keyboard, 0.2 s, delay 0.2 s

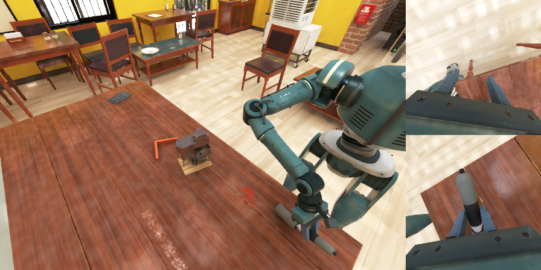R 374 677 212, 22 90 -39, -90 4 -43, 30. L 552 489 -50, 0 100 0, -99 0 -15, 64. Base. Camera 766, 0 70 72, 100 -1 0

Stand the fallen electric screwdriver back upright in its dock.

R> a5 r10 w9 k5 l3 x29
